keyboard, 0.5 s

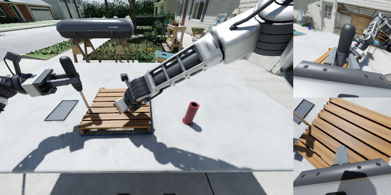R -108 332 328, -45 79 42, 69 0 73, 0. L -271 183 335, 94 3 35, 35 0 -94, 34. Base. Head 0 40. Camera 404, 0 64 77, 100 0 0

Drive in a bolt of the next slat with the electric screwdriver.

R> f4 L> f4 x10
